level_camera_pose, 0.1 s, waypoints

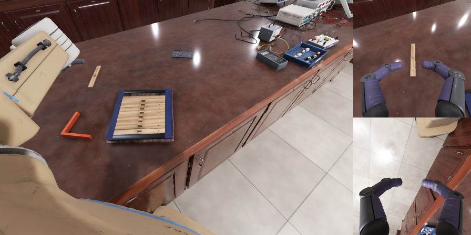R 508 286 96, 0 100 0, -79 0 61, 39, tips 0 -28 130, 0 27 131. L -492 414 691, -9 51 85, 99 0 11, 37, tips 0 27 130, 0 -27 131. Base. Head 28 50. Camera 584, 0 77 64, 100 0 0
R627572274500600500421500561039t500500500i500500500 L377603423491551585599500511037t500500500i500500500 B500500500 E500500

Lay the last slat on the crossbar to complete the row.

L377603424492550586600500509037 E499500
